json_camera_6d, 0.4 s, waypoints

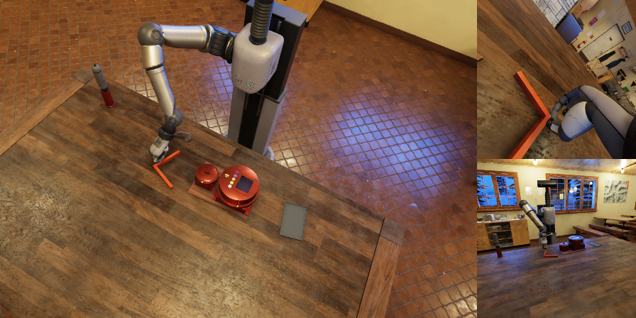R -322 4 1257, -12 53 84, -63 61 -48, 0, tips 15 34 90, 16 45 91, 6 37 57, -9 35 50. Base. Camera 1168, 10 -51 -85
{"arm": {"position": [-0.322, 0.004, 1.257], "rotation": [0.763, 0.590, -0.264, -0.634, 0.605, -0.481], "gripper": 0.000, "thumb": [0.015, 0.034, 0.090], "index": [0.016, 0.045, 0.091], "middle": [0.006, 0.037, 0.057], "ring": [-0.009, 0.035, 0.050]}, "base": [0.000, 0.000, 0.000]}

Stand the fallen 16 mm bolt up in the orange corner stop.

{"arm": {"position": [-0.331, 0.008, 1.258], "rotation": [0.930, 0.353, -0.104, -0.351, 0.764, -0.542], "gripper": 0.000, "thumb": [0.015, 0.035, 0.089], "index": [0.016, 0.043, 0.090], "middle": [0.006, 0.037, 0.057], "ring": [-0.009, 0.035, 0.050]}, "base": [0.000, 0.000, 0.000]}
